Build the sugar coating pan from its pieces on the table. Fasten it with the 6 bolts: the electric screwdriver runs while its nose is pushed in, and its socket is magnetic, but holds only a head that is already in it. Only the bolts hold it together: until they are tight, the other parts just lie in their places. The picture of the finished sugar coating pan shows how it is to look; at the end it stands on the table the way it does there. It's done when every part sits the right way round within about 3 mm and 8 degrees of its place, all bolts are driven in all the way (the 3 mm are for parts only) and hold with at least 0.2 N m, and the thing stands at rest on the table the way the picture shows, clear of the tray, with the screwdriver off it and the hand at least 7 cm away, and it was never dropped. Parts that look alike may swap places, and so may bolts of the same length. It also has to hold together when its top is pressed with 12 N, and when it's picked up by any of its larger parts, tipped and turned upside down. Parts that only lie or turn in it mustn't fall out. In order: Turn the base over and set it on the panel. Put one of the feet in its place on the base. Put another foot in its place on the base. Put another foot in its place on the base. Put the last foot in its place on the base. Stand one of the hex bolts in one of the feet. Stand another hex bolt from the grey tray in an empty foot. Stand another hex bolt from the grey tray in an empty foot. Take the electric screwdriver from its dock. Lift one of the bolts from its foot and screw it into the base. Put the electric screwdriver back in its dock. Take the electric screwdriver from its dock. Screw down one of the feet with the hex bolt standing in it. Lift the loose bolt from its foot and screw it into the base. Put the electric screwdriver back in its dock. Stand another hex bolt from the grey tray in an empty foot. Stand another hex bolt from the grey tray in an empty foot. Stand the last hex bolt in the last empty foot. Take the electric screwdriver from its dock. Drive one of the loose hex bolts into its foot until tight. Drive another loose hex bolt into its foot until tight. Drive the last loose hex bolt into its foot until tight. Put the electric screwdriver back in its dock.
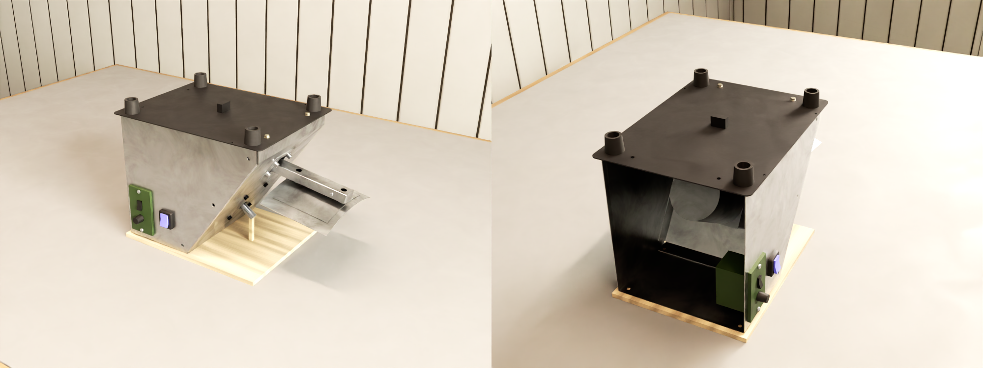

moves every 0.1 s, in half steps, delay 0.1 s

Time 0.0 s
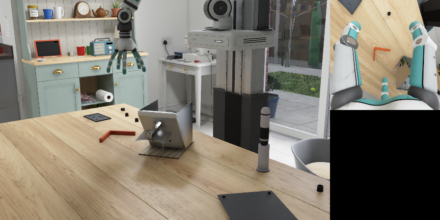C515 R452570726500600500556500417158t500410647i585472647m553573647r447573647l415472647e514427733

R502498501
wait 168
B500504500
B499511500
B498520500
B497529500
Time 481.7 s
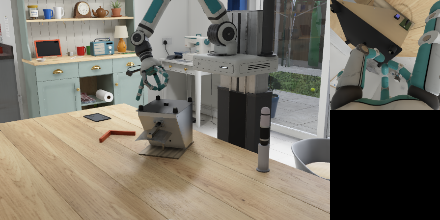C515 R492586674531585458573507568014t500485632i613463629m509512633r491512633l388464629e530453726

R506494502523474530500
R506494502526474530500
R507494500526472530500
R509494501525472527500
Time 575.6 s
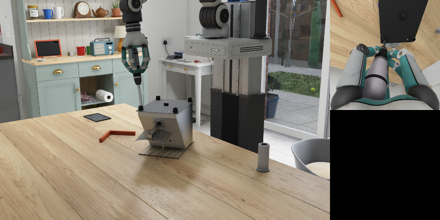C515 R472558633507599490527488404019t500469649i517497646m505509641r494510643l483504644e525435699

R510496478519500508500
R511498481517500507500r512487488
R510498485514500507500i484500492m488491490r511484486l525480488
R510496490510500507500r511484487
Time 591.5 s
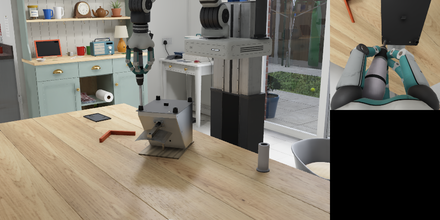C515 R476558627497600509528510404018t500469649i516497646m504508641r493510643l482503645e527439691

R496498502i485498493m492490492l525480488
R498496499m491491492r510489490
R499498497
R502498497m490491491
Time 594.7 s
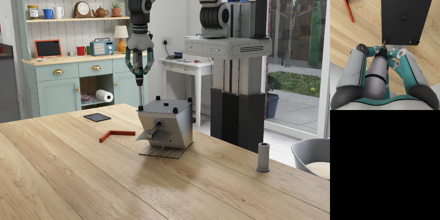C515 R475559627497600509528510404018t500469649i516497646m505508641r494510643l482504644e527440690

Rr511488489
Rm488491490
hold
hold
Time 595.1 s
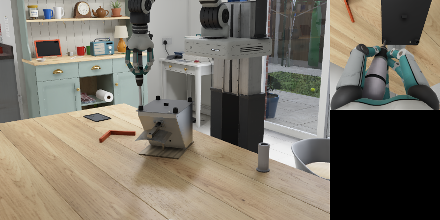C515 R475559627497600509528510404018t500469649i516497646m505508641r494510643l482504644e527440690

Rr512488489
hold
Rm487491490
R503498502m487492490r510485487
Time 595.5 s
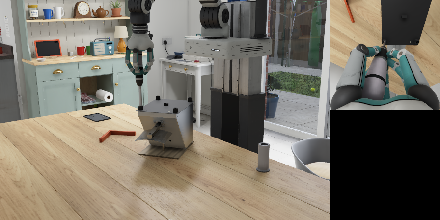C515 R475559627497600509528510404018t500469649i516497646m505508641r494510643l482504644e527440690

R502498504
R501498506r511487489
R500498507m487492490
R498496506i486498493
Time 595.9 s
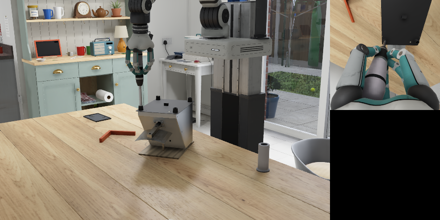C515 R475559627497600509528510404018t500469649i516497646m504508641r494509643l482504644e527439690

R498498503m486492490
R497498501i484500491m492487489r511489489
R498498499
R501498498i485499493m491490492l524480489
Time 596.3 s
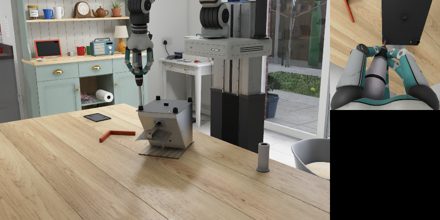C515 R475559627497600509528510404018t500469649i516497646m505508641r494510642l482503644e527440690

R504498498
R506498499
R505498503m490490491r511488489
R504500508m489490490
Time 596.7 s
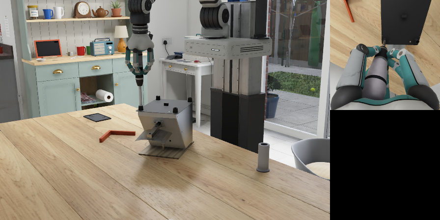C515 R476559626497599510528510404018t500469649i516497646m505508641r494510642l482504644e527440690

R502500508
R500500510i485498492r512488489
R497500508m489491490
R497498505m488491490
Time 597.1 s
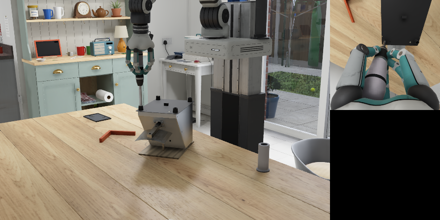C515 R476559627497600509528510404018t500469649i516497646m505508641r494510642l482504644e527439690

R499498502i485500492r510485487l525480488
R503498499m488492491
Ri486499493r510488489
Rr511488489
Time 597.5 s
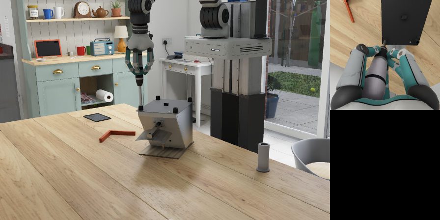C515 R475559627497600509528510404018t500469649i516497646m505508641r494509642l482503644e527440690

Ri486498493
Rm487492490
hold
Ri486499493r511485487
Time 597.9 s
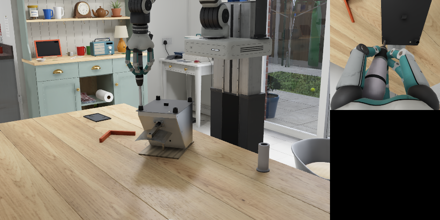C515 R475559627497599510528510404018t500469649i516497646m504508641r494509642l482503644e527440690

hold
Rr511487489
Rm486492490
hold
Rr511485487
Rl526480487
hold
Rm486492489r511487489l525480488
Rm485492489
Rr512487488
Ri484502491m492487489r511485487l526481487
hold
Ri485499493m492490492r510488490l525480488
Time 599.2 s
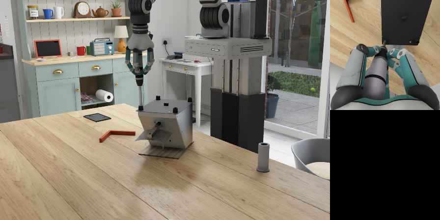C515 R475559627497599510528510404018t500469649i516497646m505508641r494509642l482503644e527440690

Rm491491492
hold
Rm490491491
hold
Ri485498493
hold
Rm489491491r510488489
hold
Rr511488489
hold
R499498504m488492491
hold
R498498503
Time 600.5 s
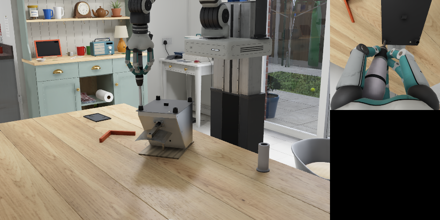C515 R475559627497600510528510404018t500469649i516497646m505508641r494510642l482504644e527440690

R499498502
R500498500
R501498498
R503498499m487492490
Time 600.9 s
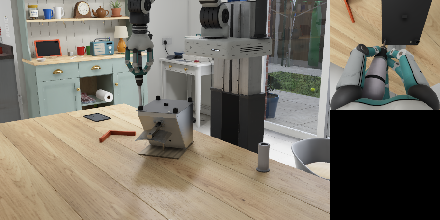C515 R475559626497599510528510404018t500469649i516497646m505508641r494510642l482503644e527440690

R506498502i485497493
R505498506i485498492m487493490r511485487l526480487
R504498508i485498493
R500496507r511487489l526480488
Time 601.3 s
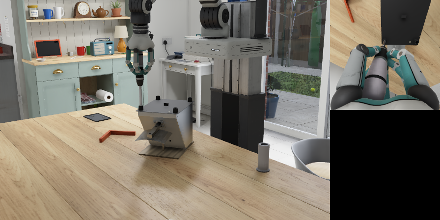C515 R476559627497599510528510404018t500469649i516497646m504508641r494510642l482503644e527439690

R497498508i486497493m486493490
R495498507i484499492m492487490r511489490l525480488
R497496505i483501491r511485487l526481487
R497496501i485498493m492490492r510489490l525480488
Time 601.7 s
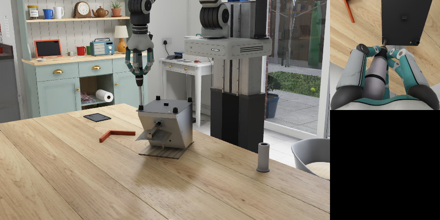C515 R475559627497600509528510404018t500469649i516497646m505508641r494510642l482503645e527439691

R498498499m491491492
R501498498
R504498498m490491491
R504498501
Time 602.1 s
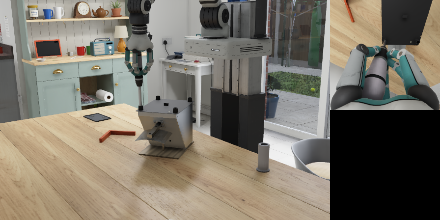C515 R475559627497600510528510404018t500469649i516497646m505508641r494510642l482503645e526440690

R504498505
R501498506
R499496504m489491491r510488490
hold
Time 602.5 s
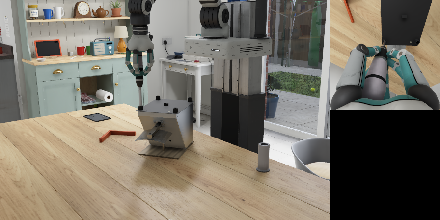C515 R475560627497600510528510404018t500469649i516497646m505508641r494510642l482503645e527440690

hold
Rr511488490
Rm488491490
Rr511488489
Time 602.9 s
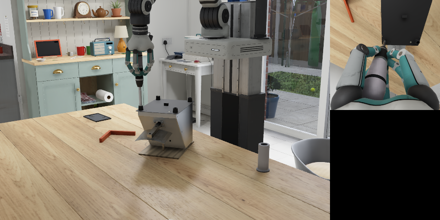C515 R475560627497600509528510404018t500469649i516497646m505508641r494510643l482503645e527440690

hold
hold
hold
Ri485497493r512488489
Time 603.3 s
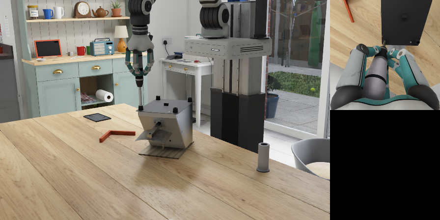C515 R475560627497600509528510404018t500469649i516497646m505508641r494510643l482503645e527440690

Rm487491490
R501498503
R501500503i485498492m487492490r510484487l526480487
hold
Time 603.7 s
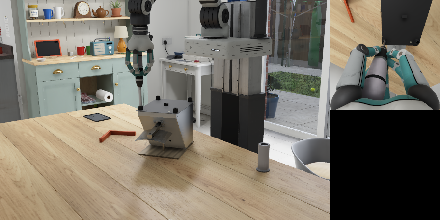C515 R475560627497600509528510404018t500469649i516497646m505508641r494510643l482503645e527440690

Ri486498493r511487489l525480488
Rm487492490
Ri486497493m486492490
hold
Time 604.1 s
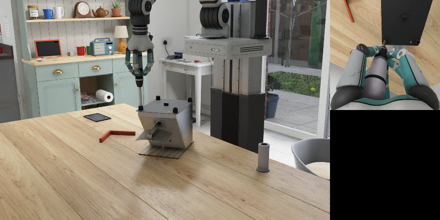C515 R475560627497599510528510404018t500469649i516497646m504508641r493510643l482503645e527440690

Ri484499492m492487490r511489490
R502498504
Ri485498492m491490491r511488489
hold
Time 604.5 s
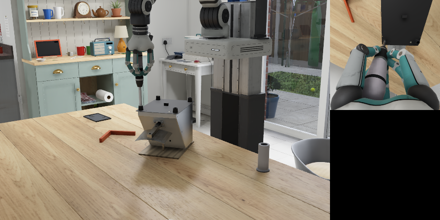C515 R475560627497599510528510404018t500469649i516497646m505508641r494510643l482503644e527440690

Rm490491491r511488489
hold
Ri485498493m489491491
hold
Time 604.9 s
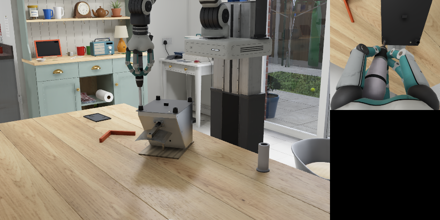C515 R475560627497599510528510404018t500469649i516497646m505508641r494510642l482504644e527440690

Rr512488489
hold
Rm488491491
R501496503
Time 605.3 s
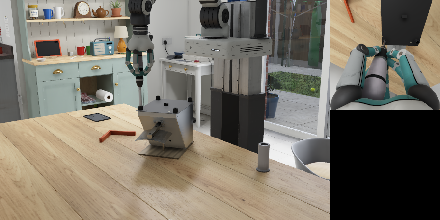C515 R475560627497599510528510404018t500469649i516497646m505508641r494510642l482504644e527440690

Rm488491490r512488488
R498496503i485499492m488492490r510484487
Rm487492490
Ri486498493r511487489
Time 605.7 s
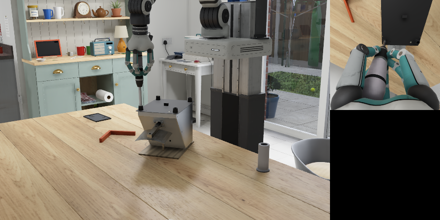C515 R475560627497600510528510404018t500469649i516497646m505508641r494509642l482503645e527440690

Rr511488489
hold
Rm487492490
Rr512488488
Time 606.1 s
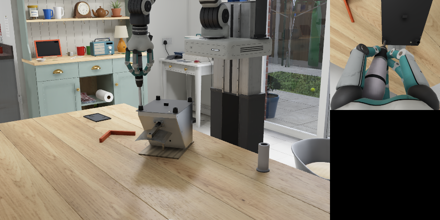C515 R475560627497600509528510404018t500469649i516497646m504508641r493510643l482503645e527440690

hold
Rm486492490
Rm486493490r511485487l526480487
hold
Ri484501491m492487490l526481487
Ri485500492r510489490l526480488
R502496504500496500500i486499493m492490492l525480488
R504496505500478500500m491491491
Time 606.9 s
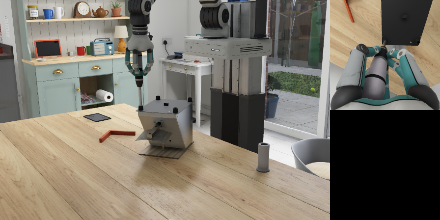C515 R475560627497600510528510404018t500469649i516497646m505507641r494510642l482503645e527440690

R505496506500456500500m490491491
R507496507500444500500i485498493r510488490
R505496506499442502500
R504496508500448500500
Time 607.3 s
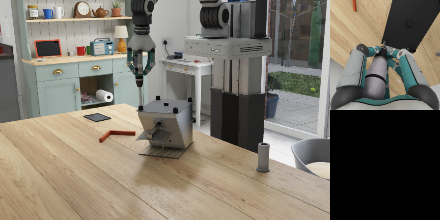C515 R476560627494599508557510419018t500469649i516497646m505508641r494510642l482503645e528439691

R503496507500460500500m489491491
R501496503500494500500r511488490
R500496500500532500500r511488489
R497496498500556500500
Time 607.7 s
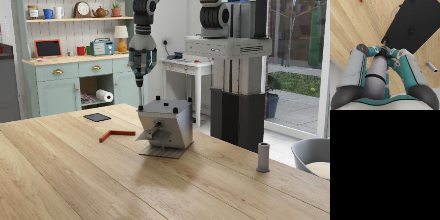C515 R476560628493599507570510429018t500469649i516497646m505508641r494510643l482503645e529438692

R496498499500568500500
R493496500500574500500m488491491
R493496500500574500500m488491490
R492496502499574502500
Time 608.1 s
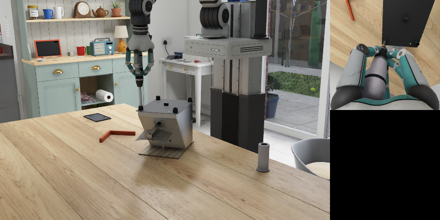C515 R475560627497599510526510404018t500469649i516497646m505508641r494510642l482503645e527440690

R492496502499572502500m488492490r510485487l526480487
R493496503500562500500i486499493m487492490
R496496502500546500500i486498493r511487489l525480488
R499496502500510500500r511488489
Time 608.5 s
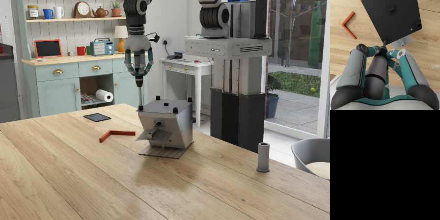C515 R474560627502599510477510403018t500469649i516497646m504508641r493509642l482503645e525441689

R503496502500474500500
R508496503498452499500
R508496503498444499500m487492490r512488489
R507496505500442500500l526480488
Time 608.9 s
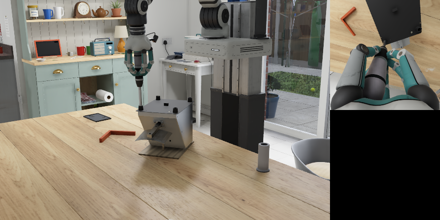C515 R474560626500600510497510401018t500469649i516497646m504508641r493510642l482503645e525441689

R508496506500448500500m486493490r511485487l526480487
R507496505500468500500
hold
Ri485500492m492487490r510489490l526480488
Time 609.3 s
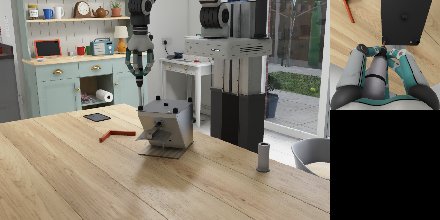C515 R475560627497599510527510404018t500469649i516497646m504508641r493509642l482503645e527440690

R499496504500500500500
Ri486498493m492490492l525480488
Rm491491492
Rm490491491r510489490
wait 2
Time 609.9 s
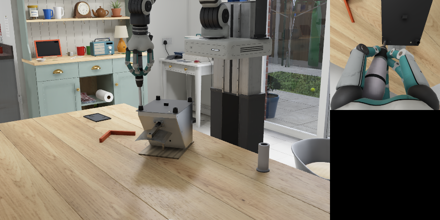C515 R475560627497599510527510404018t500469649i516497646m505508641r494510642l482504645e527440690

R502496504500488500500m489491491
R505496506500466500500r511488490
R507496507500448500500
R505496506500442500500
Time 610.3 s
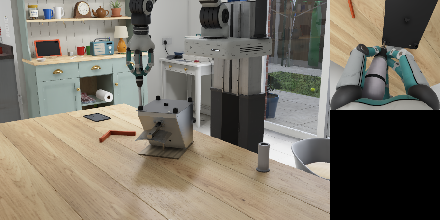C515 R476560627495599509543510410018t500469649i516497646m505508641r494510642l482504645e527439690

R504496508500444500500r511488489
R504498508500452500500m488491490
hold
R499498502500514500500
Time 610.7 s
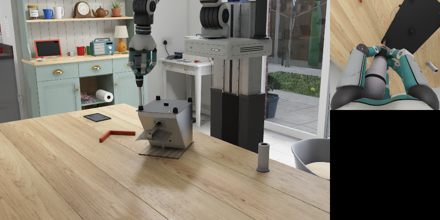C515 R476560628493600507573510433018t500469649i516497646m505508641r494510642l482504645e529438692

R497498498500546500500r512488489
R495496497500564500500m487492490
R494496498500572500500r510485487l526480487
R493496500500574500500
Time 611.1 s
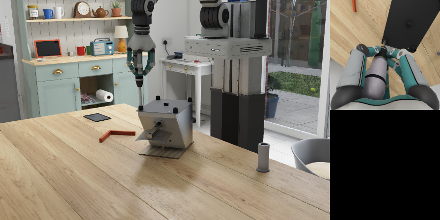C515 R476560627495600509545510411018t500469649i516497646m505508641r494510643l482504645e528439691

R493496500500574500500r511487489l525480488
R493496500500574500500m487492490
R492496502500568500500
R495496504500556500500m486492490
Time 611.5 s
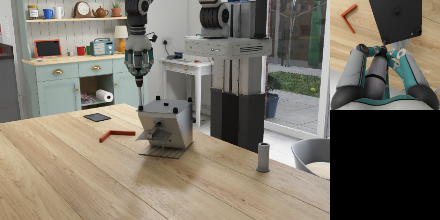C515 R474560626500599510492510401018t500469649i516497646m504508641r494510643l482503645e525441689

R498496503
R502496504499490502500i485500492m492487490r511489490
R505496503500462500500i484501491r511485487l526481487
R506496502500448500500i486498493m492490492r510488490l525480488
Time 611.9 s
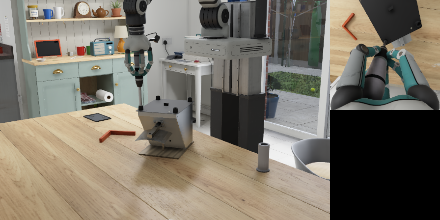C515 R474560627501599510482510402018t500469649i516497646m505507641r494510643l482503645e525441689

R506498502500442500500m490491492
R508498503500442500500
R507498505500456500500m490491491
hold
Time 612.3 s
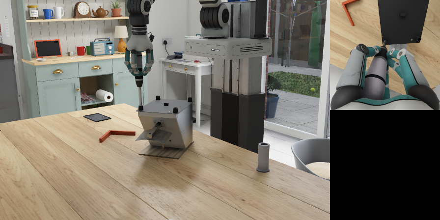C515 R475560627497599510523510403018t500469649i516497646m505508641r494510642l482503645e526440689

R501498503500496500500
Rm489491491
hold
Rr511489490
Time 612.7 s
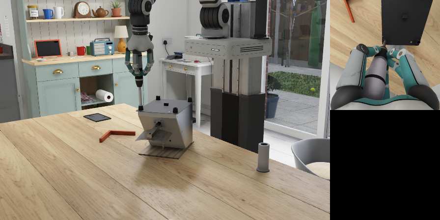C515 R475560627497599510527511404018t500469649i516497646m505508641r494510642l482503645e527440690

hold
hold
Rm488492490r511488489
hold
